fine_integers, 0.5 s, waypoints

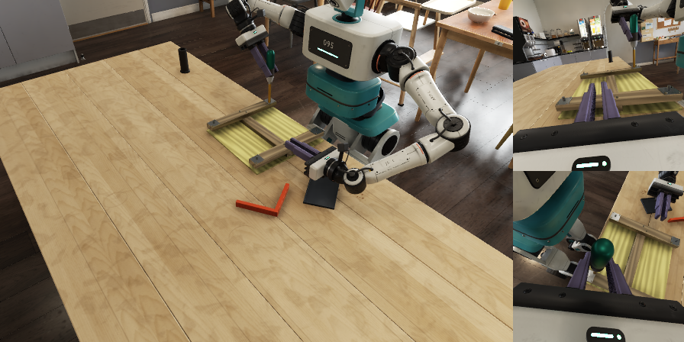R 284 -149 182, -17 61 -78, 96 28 1, 32. L 437 149 86, 7 -100 -3, -100 -7 -1, 13. Base. Camera 1138 889 839, -46 -61 -65, -80 60 -1
28413,-14915,18151,-15310,-20368,-5481,3197,43737,14926,8631,12803,-11986,12533,1286,0,0,0

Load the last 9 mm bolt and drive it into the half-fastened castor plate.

28415,-15297,17763,-15428,-20303,-5424,0,43752,14918,8648,12771,-11957,12570,1286,6,-2,0
